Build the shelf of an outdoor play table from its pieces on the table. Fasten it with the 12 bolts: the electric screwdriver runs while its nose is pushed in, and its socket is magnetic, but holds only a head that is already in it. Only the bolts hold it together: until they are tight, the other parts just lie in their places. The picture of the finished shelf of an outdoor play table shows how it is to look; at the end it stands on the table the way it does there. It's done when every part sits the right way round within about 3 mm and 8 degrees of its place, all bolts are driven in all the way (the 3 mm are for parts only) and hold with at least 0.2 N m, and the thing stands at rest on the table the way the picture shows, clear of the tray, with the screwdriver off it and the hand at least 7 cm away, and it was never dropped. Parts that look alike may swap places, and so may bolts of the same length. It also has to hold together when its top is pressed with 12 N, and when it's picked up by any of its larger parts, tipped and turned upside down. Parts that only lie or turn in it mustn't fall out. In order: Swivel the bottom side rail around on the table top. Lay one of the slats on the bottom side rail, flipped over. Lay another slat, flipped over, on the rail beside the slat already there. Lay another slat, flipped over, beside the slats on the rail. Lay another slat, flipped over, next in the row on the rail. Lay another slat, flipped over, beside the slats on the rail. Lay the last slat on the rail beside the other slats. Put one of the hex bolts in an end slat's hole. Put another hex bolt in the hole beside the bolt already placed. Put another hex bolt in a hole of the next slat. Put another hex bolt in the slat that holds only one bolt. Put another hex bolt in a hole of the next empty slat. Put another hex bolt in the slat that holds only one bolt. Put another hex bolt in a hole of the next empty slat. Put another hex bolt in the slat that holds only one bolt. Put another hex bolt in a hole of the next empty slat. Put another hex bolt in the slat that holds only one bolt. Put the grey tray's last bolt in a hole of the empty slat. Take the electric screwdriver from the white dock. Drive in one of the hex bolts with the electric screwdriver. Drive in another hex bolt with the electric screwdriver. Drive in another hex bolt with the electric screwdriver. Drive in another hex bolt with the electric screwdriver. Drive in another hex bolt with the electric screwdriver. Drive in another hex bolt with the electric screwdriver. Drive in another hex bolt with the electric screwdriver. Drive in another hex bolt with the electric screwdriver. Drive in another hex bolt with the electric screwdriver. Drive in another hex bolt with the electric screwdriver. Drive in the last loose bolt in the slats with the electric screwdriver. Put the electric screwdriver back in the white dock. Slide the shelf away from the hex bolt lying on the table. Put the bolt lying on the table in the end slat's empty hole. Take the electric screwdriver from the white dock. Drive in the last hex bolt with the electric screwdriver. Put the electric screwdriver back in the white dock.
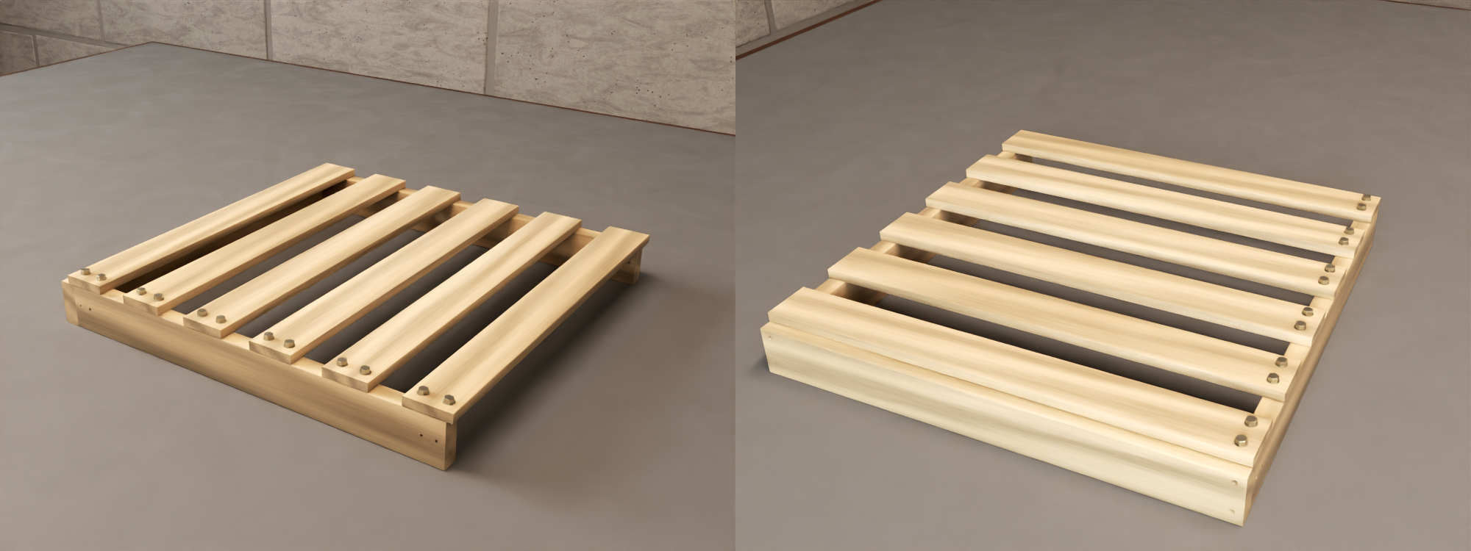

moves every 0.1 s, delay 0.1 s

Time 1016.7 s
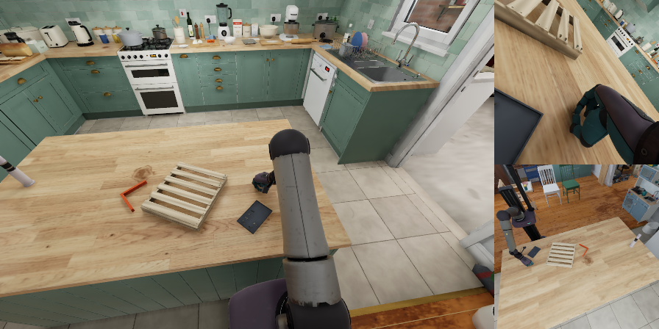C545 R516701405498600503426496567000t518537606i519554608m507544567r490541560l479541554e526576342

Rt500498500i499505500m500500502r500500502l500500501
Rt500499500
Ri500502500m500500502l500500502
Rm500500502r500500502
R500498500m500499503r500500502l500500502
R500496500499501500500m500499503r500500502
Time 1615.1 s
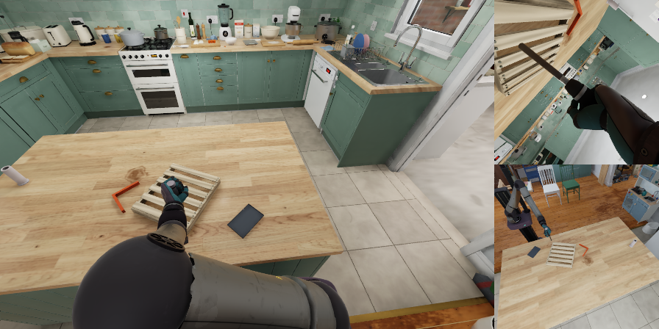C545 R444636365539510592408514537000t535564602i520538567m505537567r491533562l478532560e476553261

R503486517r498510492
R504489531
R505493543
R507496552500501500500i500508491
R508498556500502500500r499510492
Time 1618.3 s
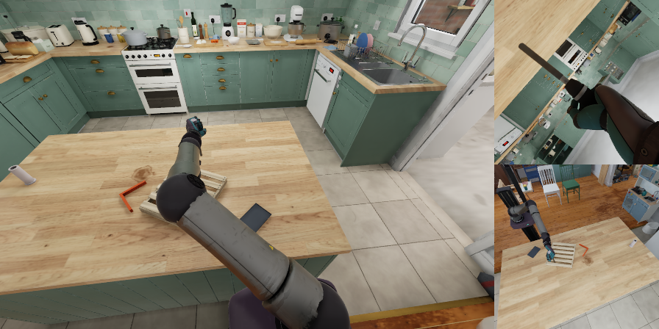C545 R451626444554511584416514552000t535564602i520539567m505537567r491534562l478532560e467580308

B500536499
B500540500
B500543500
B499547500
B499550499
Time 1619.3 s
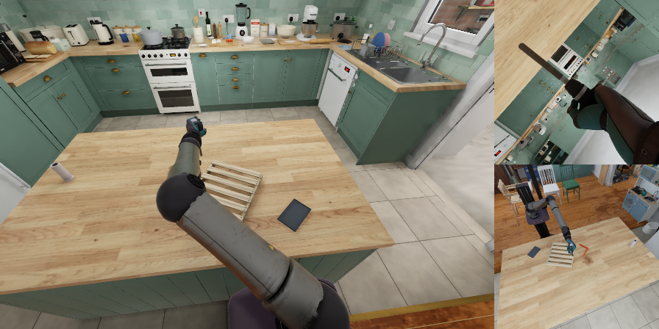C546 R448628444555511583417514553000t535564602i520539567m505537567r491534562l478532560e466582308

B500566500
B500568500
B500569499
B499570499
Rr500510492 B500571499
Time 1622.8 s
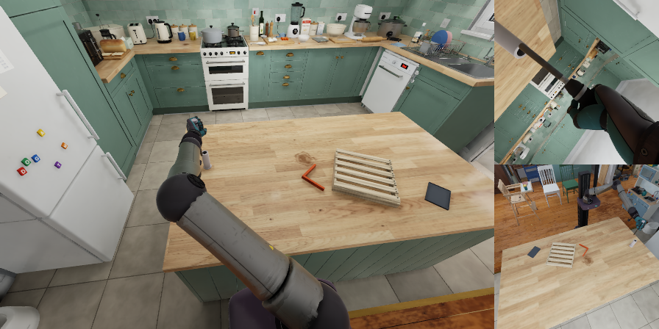C545 R454627447554511584416514552000t535564602i520538567m506537567r490533562l478532559e471581311

Ri501507489m499510493
hold
Rl500510489
hold
Ri500508490
hold
hold
hold
hold
Rm500510493l499510489
hold
hold
Ri501508490
hold
hold
hold
Rm500510492
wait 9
Rl499510488
Ri500508491
hold
hold
hold
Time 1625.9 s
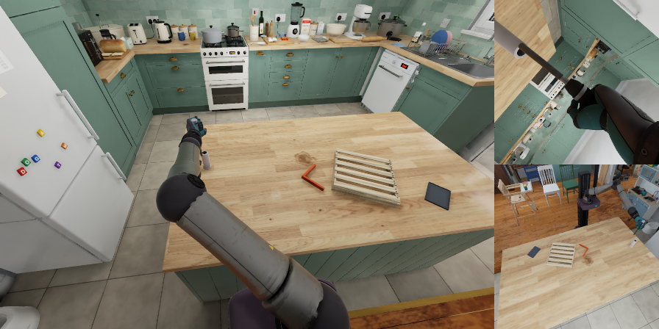C545 R454627447554511584416514552000t535564602i520539567m506537567r491533562l478532559e471581311

Rl500510488
hold
hold
Ri501508490
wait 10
Rl499510488
hold
hold
R502500502
R501501507
R501504515
R501505522
R501508527
R502508528
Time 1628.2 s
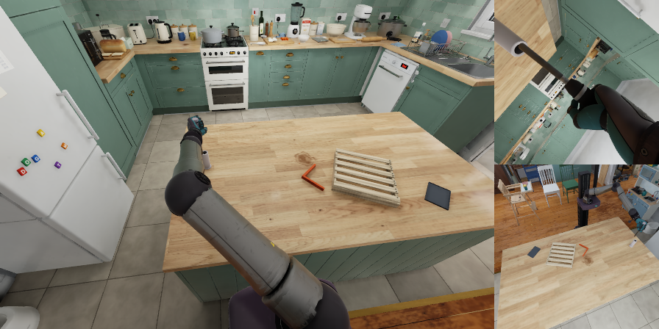C545 R454630455554510583416514553000t535564602i520539567m506537567r491533562l478532559e474585319

R502509523
R502508516
R501506508
R501505503
hold
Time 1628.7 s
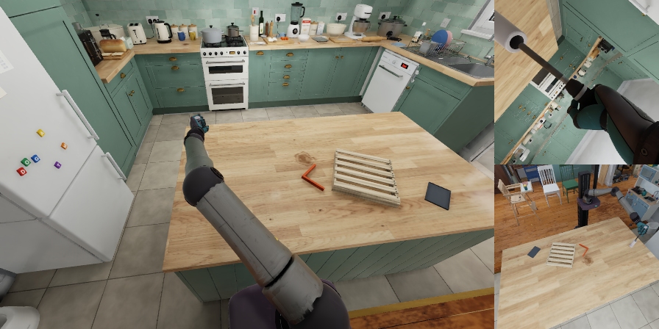C545 R454634462554510584416514553000t535564602i520539567m506537567r491533562l478532559e478591326

R502500499
hold
hold
R502499498500500500500
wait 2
Rm499510492
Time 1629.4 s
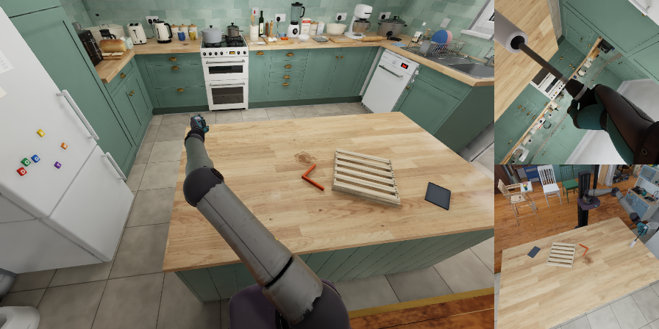C545 R454634462554510584416514552000t535564602i520539567m505537567r491533562l478532559e477592326

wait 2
R501501499
R501502499
R502504498
R502504498
R501504498
R501504499
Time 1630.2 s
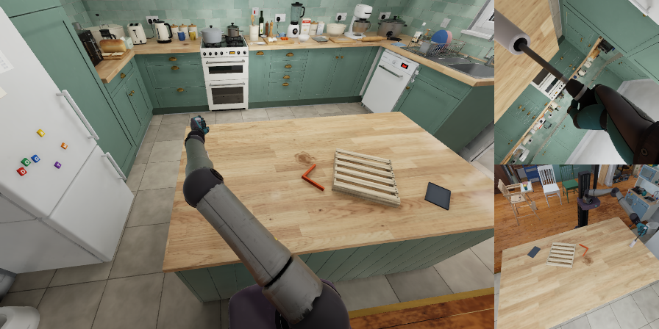C545 R454636462554510584416514552000t535564602i520539567m505537567r491533562l478532559e477593326

R502504499
R502504498
R502503498m500510493
R501502498
hold
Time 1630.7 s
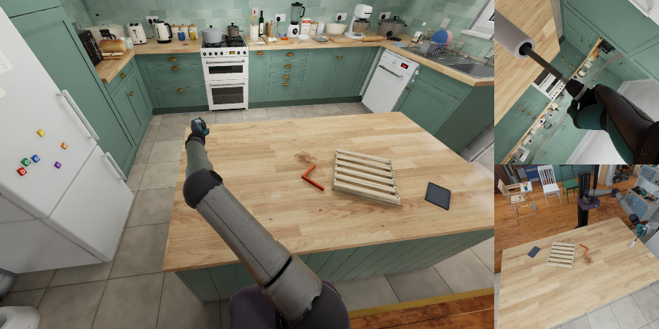C545 R454638462554510584416514552000t535564602i520539567m505537567r491533562l478532559e477595327

hold
Rl500510488
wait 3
R502499499
R502501499
R502505499m500509492
R502512498e495513500
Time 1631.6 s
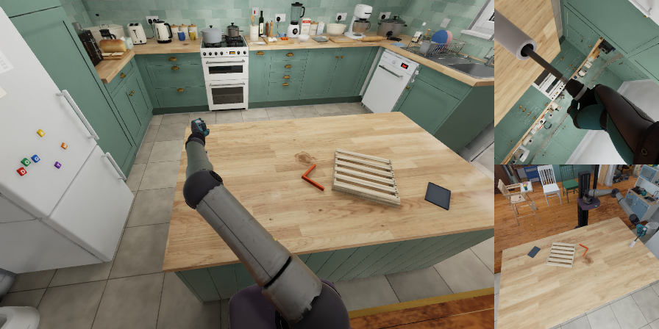C545 R454639462554510584416514552000t535564602i520539567m505537567r491533562l478532559e477595327

R502519498
R501525498l499510488
R501528498
R502528498
R502526498
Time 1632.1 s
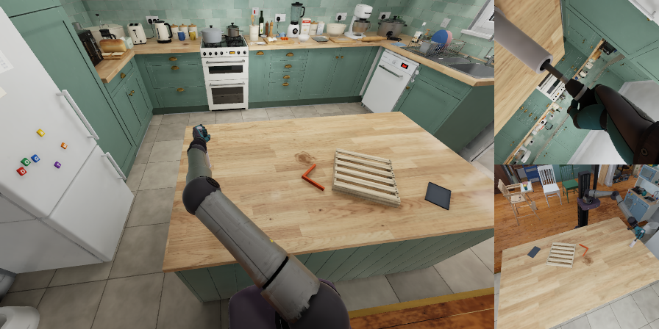C545 R454650462554510584416514553000t535564602i520538567m506537567r491533562l478532559e474603327

R502521498
R502515499
R502510499
R502505499
hold
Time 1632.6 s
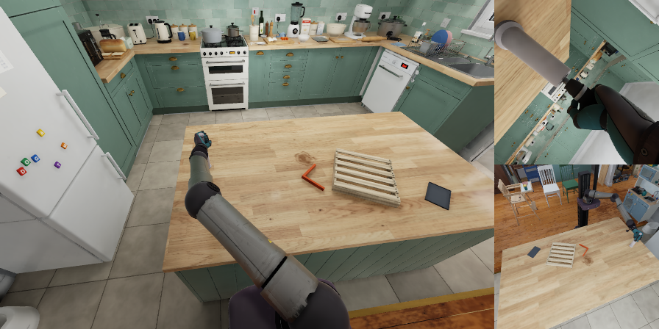C545 R454658462554510584416514553000t535564602i520538567m506537567r491533562l478532559e474609328

hold
Rm500510493
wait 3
R501499499
hold
R501500499
R501500499
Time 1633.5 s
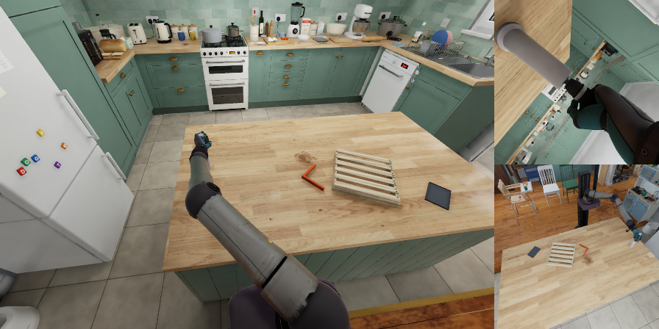C545 R454658462554510584416514552000t535564602i520539567m506537567r491533562l478532559e475609328

R501501499
R501502498
R502503498
R502503498
R502503499
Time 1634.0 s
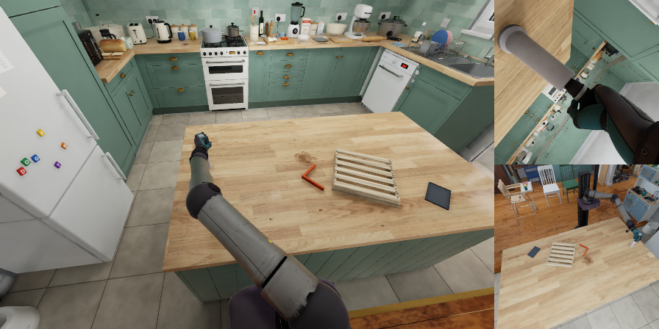C545 R454660462554510584416514552000t535564602i520539567m506537567r491533562l478532559e475610328

R501503499
R501504499
R502504498
R502503498
R502503498m499509492
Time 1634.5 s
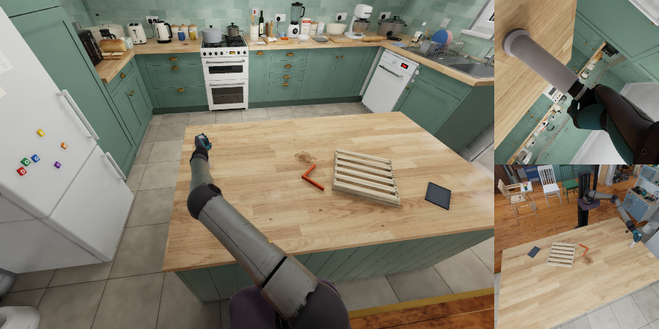C545 R454661462554510584416514553000t535564602i520539567m506537567r491533562l478532559e475611329

R501498498
hold
hold
hold
hold
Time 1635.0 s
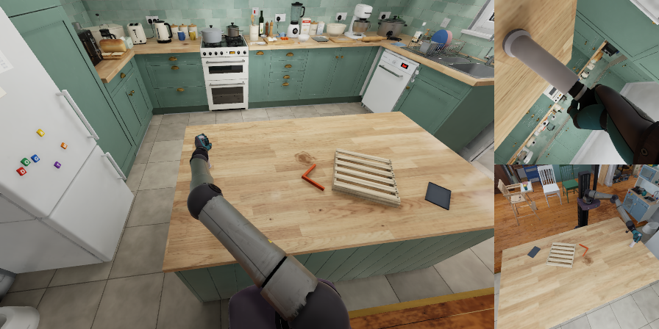C545 R454661462554510583416514553000t535564602i520539567m505537567r491533562l478532559e475611329

hold
Ri500501499m500501499r500501499l500503498
Rt500498503i500498507m500501501
Rt499482515i500500531m500500515r500499507l501503499
Rt492459524i502526554m500523546r499509536l501502517
R503499499t487441519i502561550m499552554r497541556l497522542
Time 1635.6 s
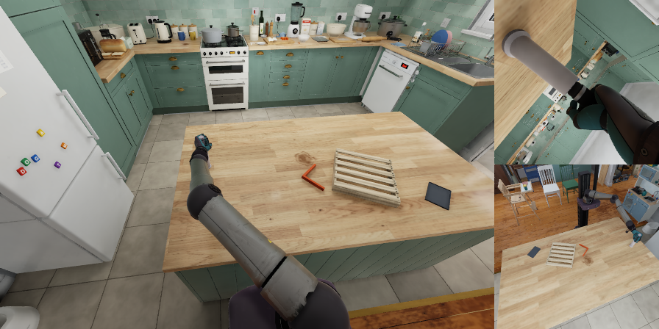C545 R453661462554510583416514553000t535559608i520536577m505536572r491532565l477532562e475611329

Rt485449507i501562525m499562539r493572547l494558542
R502500500500500500500t487465498i499536502m499548512r497562521l492567522
Rt492481496i499515496r501534501l496545500
R502499499i500510497m500510498r502512498l501519493
Rl502507496
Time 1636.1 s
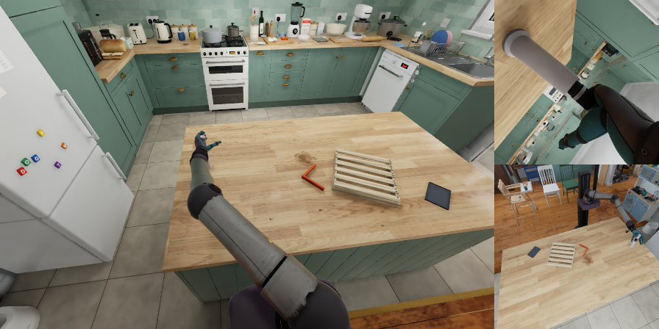C545 R454661462554510583416514553093t517492624i521599626m504602626r486602623l470597606e475611329

R501499498t499502501i500499500m500498500r500499499l501504498
R500499496i500497501
R497498492
R493497486
R489496480
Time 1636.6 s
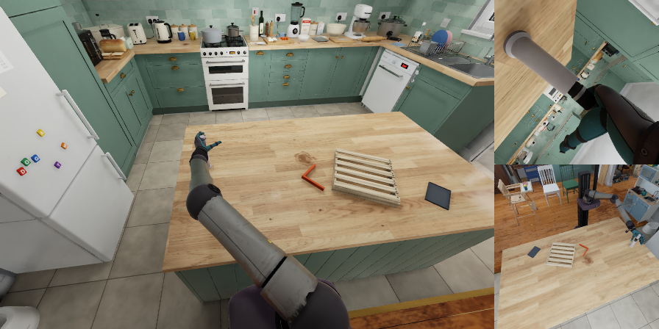C545 R453661461554510583416514553096t515491624i521602625m504602625r487603621l473601604e474611328

R486496476
R485495474
R484496473
R484495472
R483491471
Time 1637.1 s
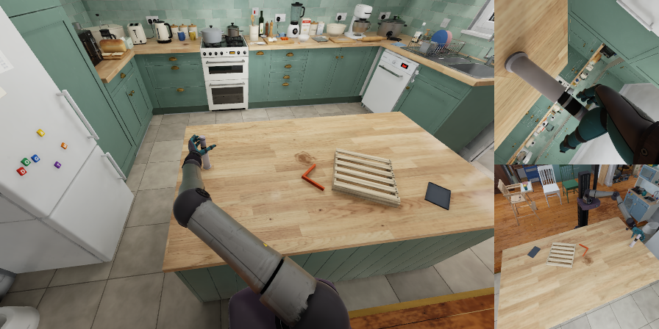C545 R446660451554510584416514552095t515492624i521602625m504602625r487603621l472602604e467605319

R482485471e488484477
R482476470
R482470470
R483466471
R485467474
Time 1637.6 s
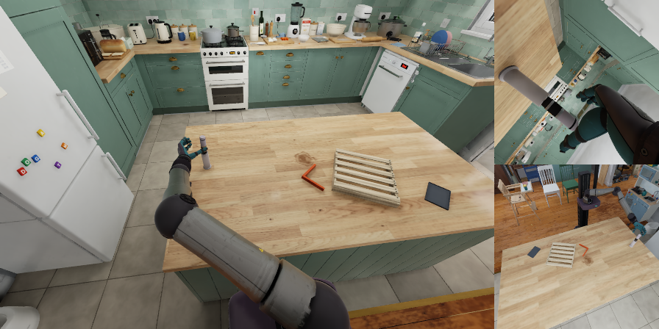C545 R438652438554510584416514552095t515492624i521602625m504602625r487603621l472602604e463595308

R489474480
R494482486
hold
R500496497
hold
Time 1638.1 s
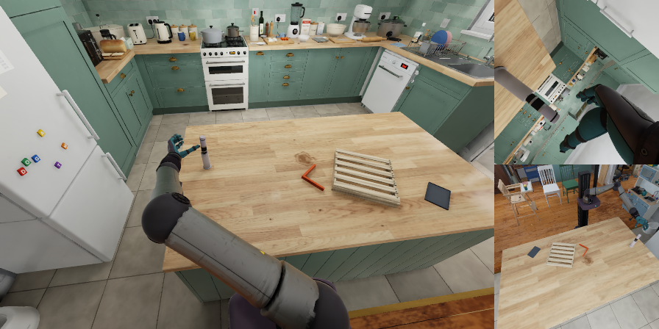C545 R433643431554510584416514552095t515492624i521602625m504602625r487603621l472602604e464588304

hold
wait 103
R501497499
R501495499
R503490498
R505486497
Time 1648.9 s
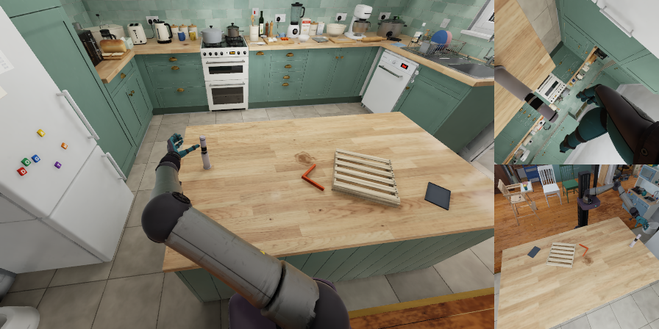C545 R433642431554510584416514553095t515492624i521602625m504602625r487603621l472602604e464588304

R512484492
R521487486e499485481
R529492480498503503500
R535498478496507507500
R535504479492513512500
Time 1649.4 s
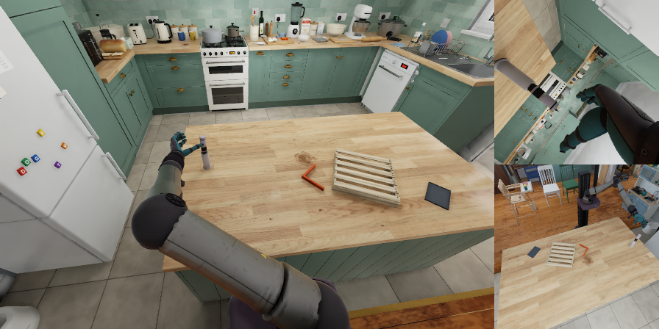C545 R443637425556514582417512555095t515492624i521602625m504602625r487603621l472602604e465579297

R532510482489519517500
R527513485486524520500
R525515487485526522500
R524515488484527523500
R524515488484527524500e524487525
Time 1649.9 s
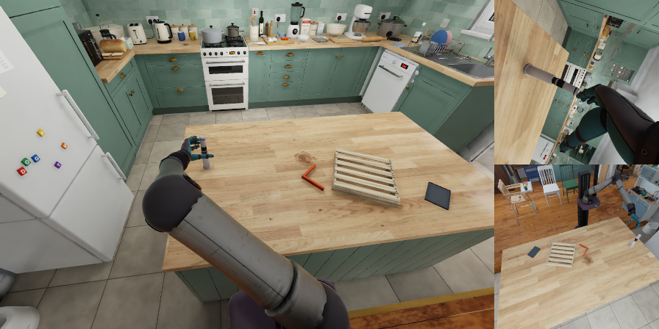C545 R454644419570543558435504576095t515492624i521602625m504602625r487603621l472602604e472571302

R525515488485526525500
R526515488487526525500
R527515488491526526500
R527515488495526527500
R528516487499526528500e514489502
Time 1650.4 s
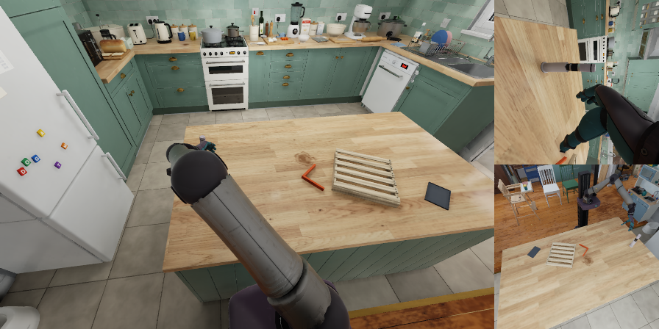C545 R465652412561577518469502595095t515492624i521602625m504602625r487603621l472602604e482565311

R528517486501526529500
R529517486502526529500
R529517486502526528500e519486502
R529517487502525527500e521486505
R526516487502524525500e521488505
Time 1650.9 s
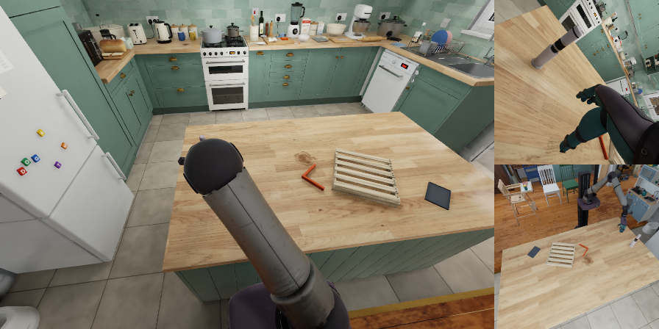C545 R477662405522598501513496599095t515492624i521602625m504602625r487603621l472602604e491557312

R522512489502520521500
R516509491501514515500e513494503
R510505494501508509500
hold
hold
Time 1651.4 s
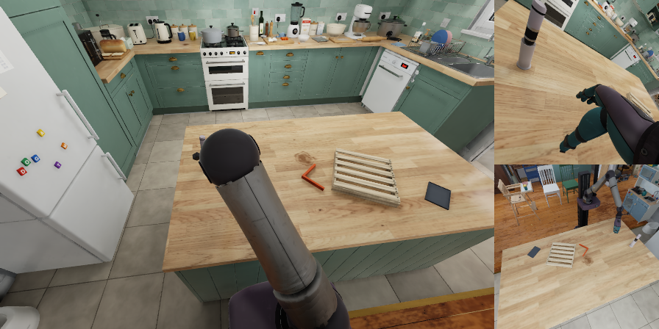C545 R482666402500600501534499594095t515492624i521602625m504602625r487603621l472602604e496554313

hold
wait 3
B500497500
B500492500
B500486500
B500480500
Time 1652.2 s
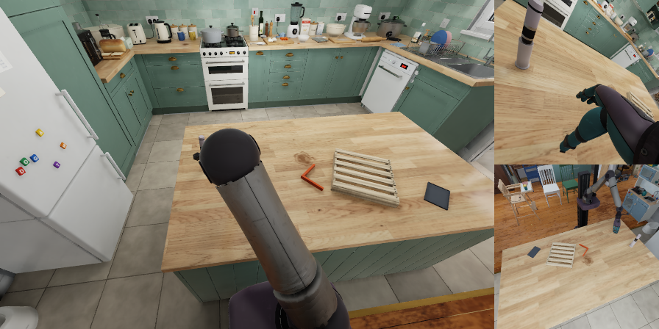C545 R478668395500600501534499594095t515492624i521602625m504602625r487603621l472602604e492557305

B500474500
B500469500
B500464500
B500459500
B500454501
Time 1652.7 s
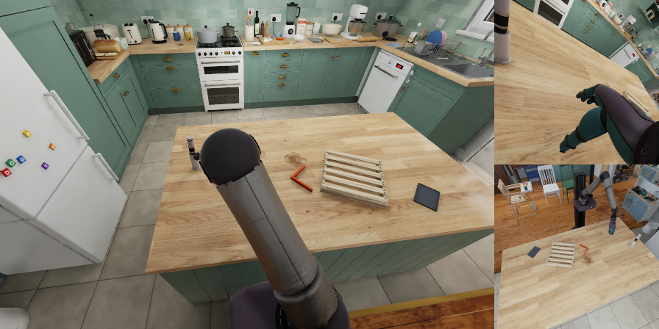C546 R478669399500600501534499594095t515492624i521602625m504602625r487603621l472602604e490557309

B500450501
B500446500
B500442500
B500438500
B500435501
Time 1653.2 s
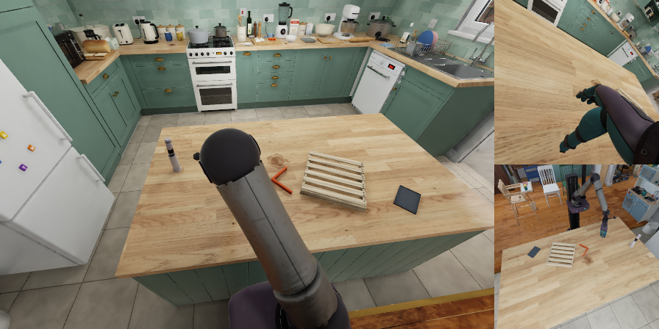C544 R485662401500600501533499594095t515492624i521602625m504602625r487603621l472602604e500551312

B500432500
B500430500
B500428500
B501426501
B501425501
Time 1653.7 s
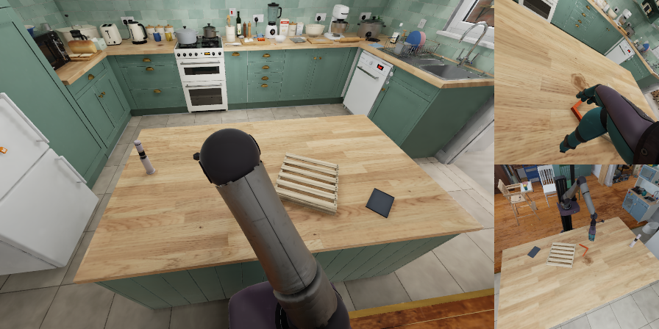C545 R489667398500600501535499594095t515492624i521602625m504602625r487603621l472602604e502555308

B500425501
B500425500
B500425500
B500425500
B500427500
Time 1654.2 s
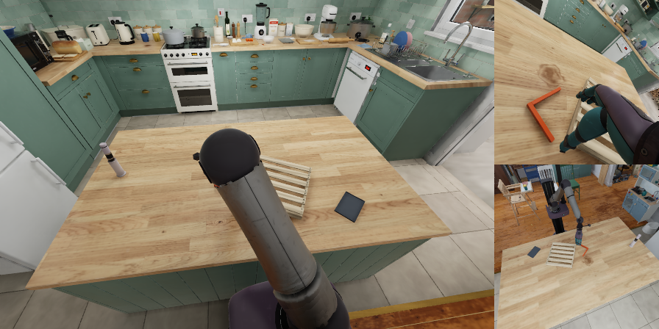C546 R483670397500600501534499594095t515492624i521602625m504602625r487603621l472602604e493558307

B500429501
B500431501
B500433500
B500436500
B500439500
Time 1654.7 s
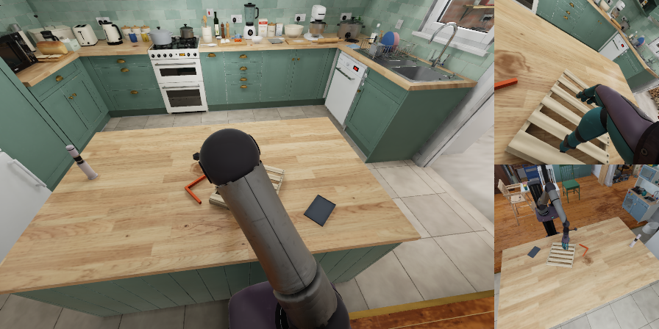C544 R486665403500600501535499594095t515492624i521602625m504602625r487603621l472602604e495553313

B500443501
B500447501
B500451500
B500456500
B501461500
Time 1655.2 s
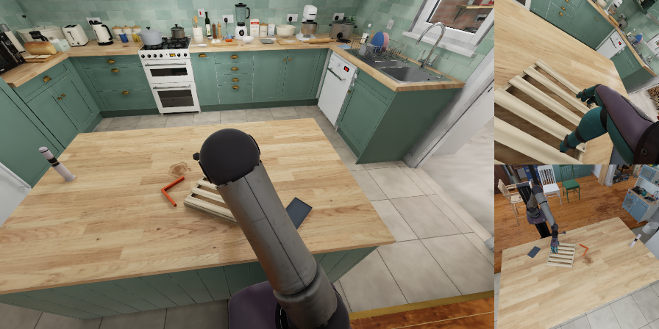C545 R482666397500600501533500594095t515492624i521602625m504602625r487603621l472602604e497554307

B501466500
B500471500
B499477500
B500483500
B500488500
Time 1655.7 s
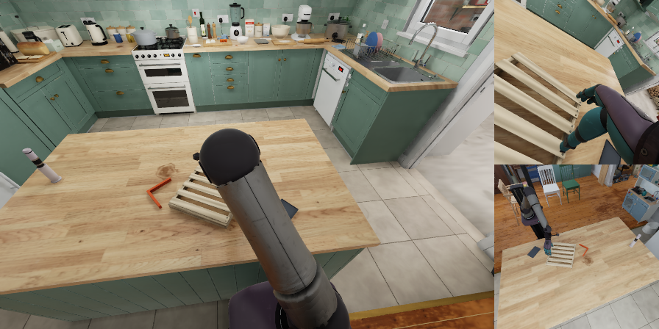C546 R480668397500600501535500594095t515492624i521602625m504602625r487603621l472602604e492556307

hold
hold
hold
hold
hold
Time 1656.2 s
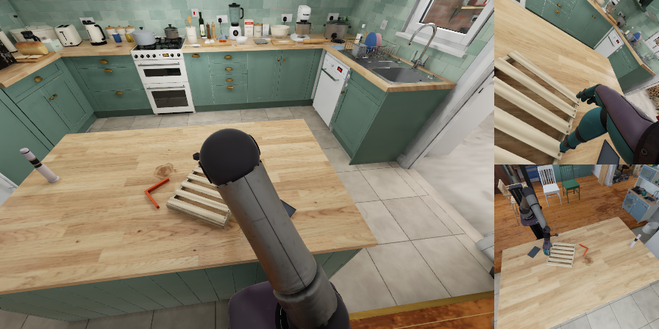C545 R481666396500600501534499594095t515492624i521602625m504602625r487603621l472602604e495555307

hold
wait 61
Rt500499500i500501500m500501500r500497500
Rt500498500i501502500m501502500r500477499l500490504
Rt500497499i502503499m501503500r501448482l504461503
Rt500497499i502503499m502503500r503444457l507440481
